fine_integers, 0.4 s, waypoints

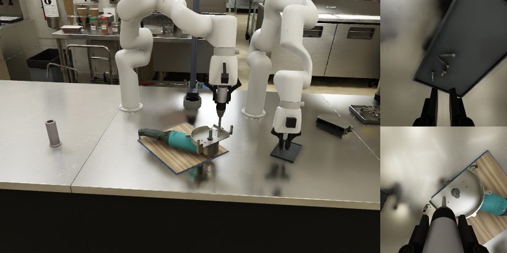R 469 124 257, 19 1 -98, 0 -100 -1, 38. L 453 394 60, 21 0 -98, 0 100 0, 15. Camera 1468 48 674, -88 -3 -48, -5 100 3
46873,12378,25700,-31147,6,-2987,3752,45303,39359,5968,0,29274,29,1500

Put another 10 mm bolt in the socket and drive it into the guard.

46837,12248,24906,-31195,10,-2948,0,45282,39348,5974,0,29276,29,1500
